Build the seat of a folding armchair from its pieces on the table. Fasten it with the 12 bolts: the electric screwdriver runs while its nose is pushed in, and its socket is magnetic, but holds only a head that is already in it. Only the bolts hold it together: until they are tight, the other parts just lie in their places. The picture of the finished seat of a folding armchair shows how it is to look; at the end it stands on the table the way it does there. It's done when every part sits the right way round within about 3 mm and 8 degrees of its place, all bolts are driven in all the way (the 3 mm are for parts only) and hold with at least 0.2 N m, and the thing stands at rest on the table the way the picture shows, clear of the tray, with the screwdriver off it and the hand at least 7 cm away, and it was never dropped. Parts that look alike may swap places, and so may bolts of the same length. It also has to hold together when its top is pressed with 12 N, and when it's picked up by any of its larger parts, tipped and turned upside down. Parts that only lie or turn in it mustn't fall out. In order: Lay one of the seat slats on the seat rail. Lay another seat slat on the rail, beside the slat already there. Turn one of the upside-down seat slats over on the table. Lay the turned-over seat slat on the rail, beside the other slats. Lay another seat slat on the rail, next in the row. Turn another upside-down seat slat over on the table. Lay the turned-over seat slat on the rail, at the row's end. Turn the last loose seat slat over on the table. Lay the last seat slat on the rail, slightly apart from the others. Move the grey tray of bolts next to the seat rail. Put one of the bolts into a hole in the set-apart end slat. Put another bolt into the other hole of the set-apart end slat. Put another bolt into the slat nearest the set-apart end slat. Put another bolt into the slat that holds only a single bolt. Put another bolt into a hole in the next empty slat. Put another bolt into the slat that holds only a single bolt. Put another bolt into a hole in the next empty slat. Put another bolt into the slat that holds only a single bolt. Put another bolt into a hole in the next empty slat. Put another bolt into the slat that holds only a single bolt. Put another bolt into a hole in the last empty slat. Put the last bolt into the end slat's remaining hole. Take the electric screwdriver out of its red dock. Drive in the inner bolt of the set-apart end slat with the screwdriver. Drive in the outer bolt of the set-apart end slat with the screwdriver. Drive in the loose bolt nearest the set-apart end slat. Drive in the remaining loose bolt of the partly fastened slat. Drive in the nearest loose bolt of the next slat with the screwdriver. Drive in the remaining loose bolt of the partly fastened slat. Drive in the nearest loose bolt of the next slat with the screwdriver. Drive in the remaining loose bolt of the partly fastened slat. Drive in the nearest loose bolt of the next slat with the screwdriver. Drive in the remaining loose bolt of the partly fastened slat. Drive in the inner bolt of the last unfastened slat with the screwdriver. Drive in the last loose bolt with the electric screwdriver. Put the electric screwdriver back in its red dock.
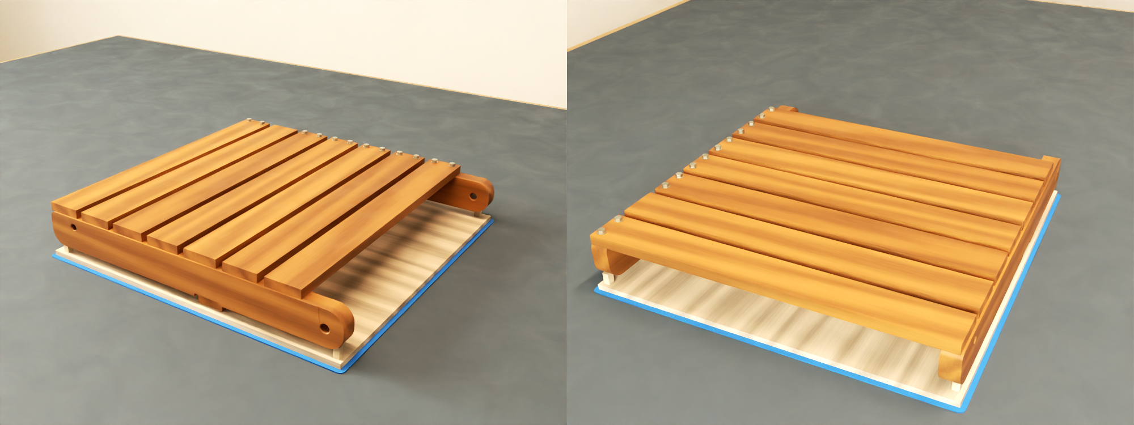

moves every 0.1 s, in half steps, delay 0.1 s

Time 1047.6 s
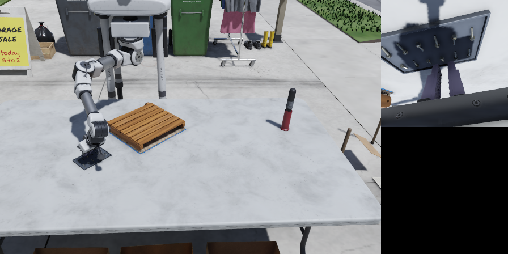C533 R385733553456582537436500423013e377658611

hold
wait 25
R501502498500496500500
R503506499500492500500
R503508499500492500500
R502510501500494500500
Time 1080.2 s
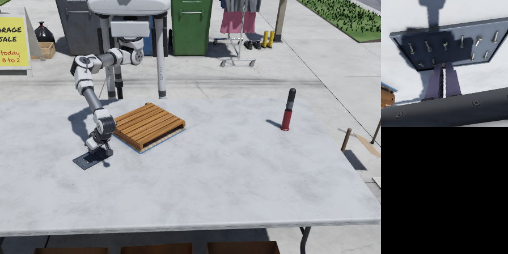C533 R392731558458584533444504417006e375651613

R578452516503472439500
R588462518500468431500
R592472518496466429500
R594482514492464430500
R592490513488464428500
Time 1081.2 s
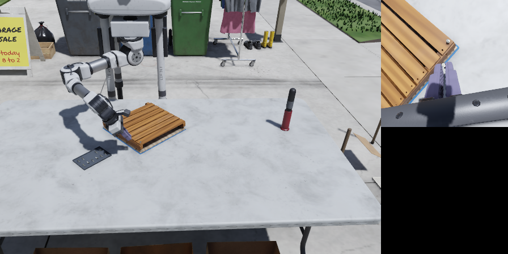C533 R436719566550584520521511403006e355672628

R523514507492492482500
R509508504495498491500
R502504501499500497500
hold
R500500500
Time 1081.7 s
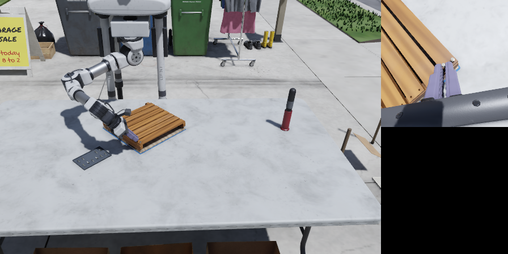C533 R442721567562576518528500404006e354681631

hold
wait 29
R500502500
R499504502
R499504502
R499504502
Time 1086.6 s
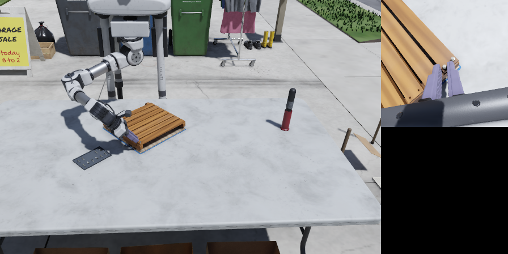C533 R442723568562576518528500404011e354682631

hold
hold
hold
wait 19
R496500500502502505500
R487498499506506511503
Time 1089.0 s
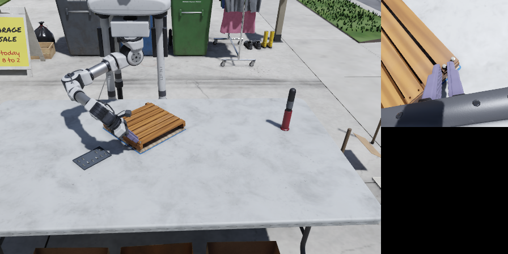C533 R442723568562576518528500404011e354682631

R472498499514512523500
R455500499523520539500
R440502499527528552496
R431502500528534559500
R428502497526538563500
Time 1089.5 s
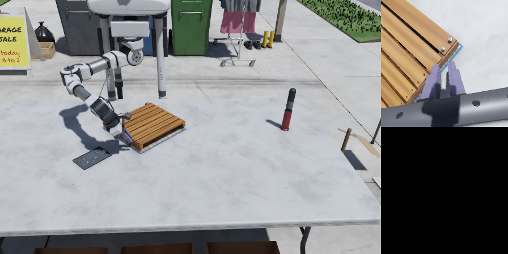C533 R433723568542588523511521403014e355669628

R429502495523538565506
R429506495518538568500
R430508497513538568500
R430514497507538568500
R432522496503536566500
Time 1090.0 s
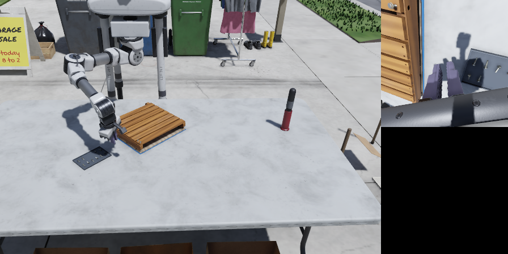C533 R413724567497594534460530414010e365651620

R439530497501532561500
R450536497499524549500
R464532498499516534500
R479524498499508519500
R490512498499502508500
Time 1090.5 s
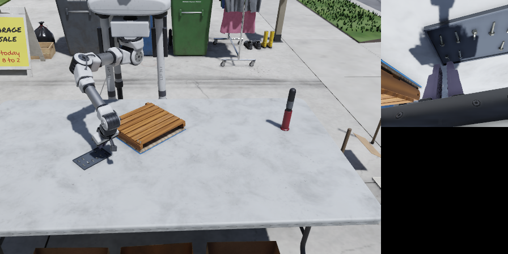C533 R398732566461582541429502430010e376651612

R497506501
R499502502
R500500500500500500500
hold
hold
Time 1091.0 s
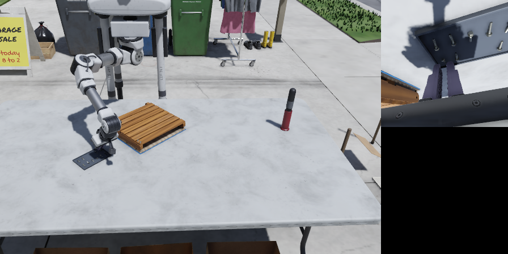C533 R397733566460582541429500430010e376651612

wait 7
R500502500
R499506502500496500500
R499508502
hold
R498502499
R499502497
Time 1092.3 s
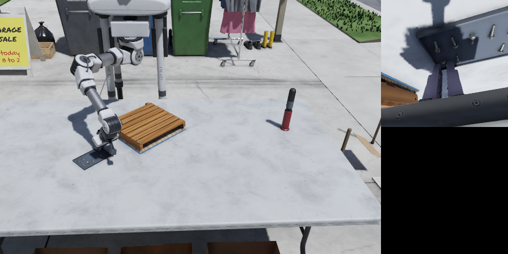C533 R397734566459582540430500429010e376651612

R497502497
R497500497
R496502498
R498506499
R498508499
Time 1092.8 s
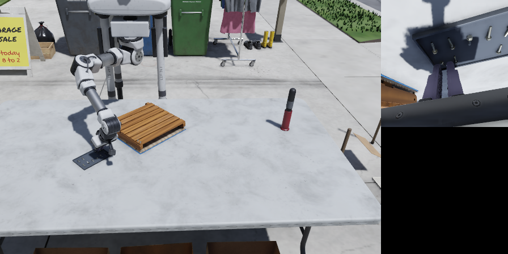C533 R396735565459582540430500429010e376652612

R500506500
hold
hold
R500500500499500502490
hold
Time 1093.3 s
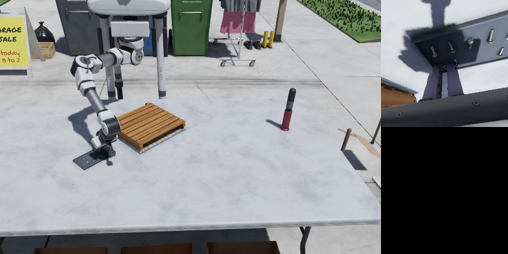C533 R396736565459582540430500429010e376652612

hold
hold
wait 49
R502498501501500498500
R504488502502498496500
R506474502504494491500
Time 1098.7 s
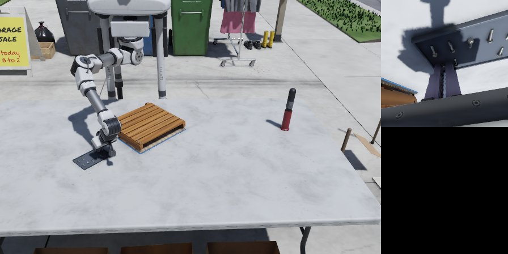C533 R396736565459582540430500429006e376652612

R515458506508484480500
R525446508514474467500
R536446512516466455500
R544456518518460445500
R548468520518454438500
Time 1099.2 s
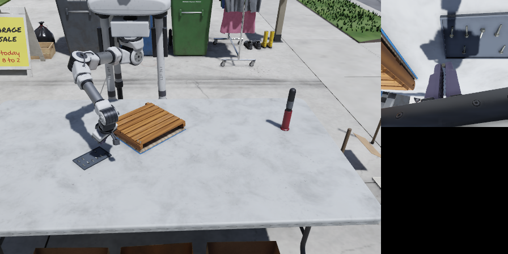C533 R403723568474587542451526416006e370648617

R548478520515452437500
R546484519508452437500
R549488518504452437500
R550490516500452435500
R550494516498452435500
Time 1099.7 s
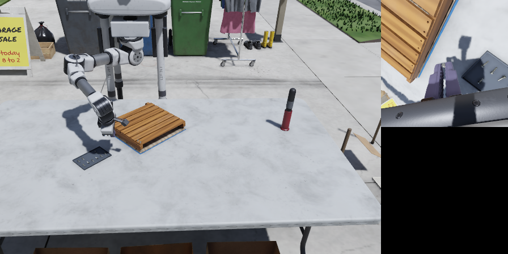C533 R415718572504589545508545411006e363654621

R549500518494454435500
R548506520491456438500
R543510517488462443500
R535512514489468452500
R522512509492478467500
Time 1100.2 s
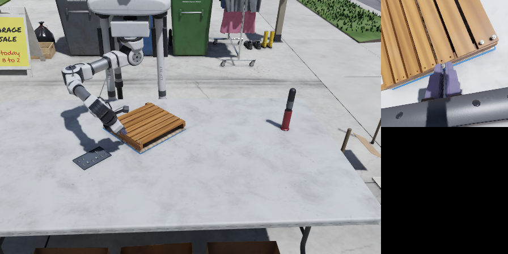C533 R428719577536580548566514426006e358674626

R513510505495488481500
R506506502
hold
hold
hold
hold
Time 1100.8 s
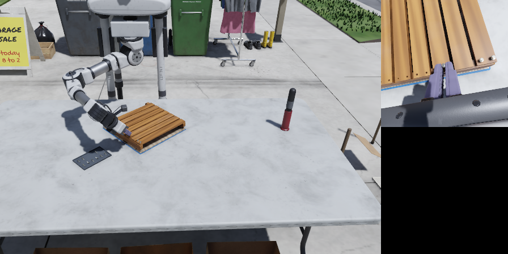C533 R431721578542577548572503431006e358677626

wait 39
R501504498
R501506498
R503508499
R502506501
R500506500
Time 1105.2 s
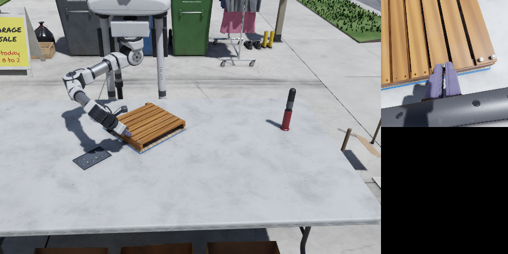C533 R431722578542577548572503431006e358678626

R501506498
R501504498
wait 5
R500500500500500500514
R500500500500500500505
hold
hold
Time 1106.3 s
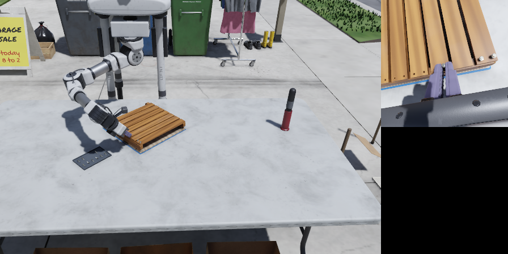C533 R431723578542577548573504431006e358678626

hold
hold
hold
hold
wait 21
R499500497501502503500
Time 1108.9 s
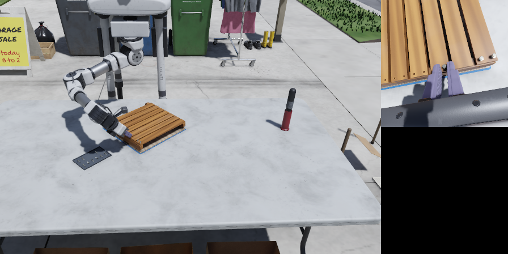C533 R431723578542577548573504431011e358678626

R492498493503506510500
R484496485506514522505
R473496476508524538500
R464498470509532551500e518438477
R457502467509540558500
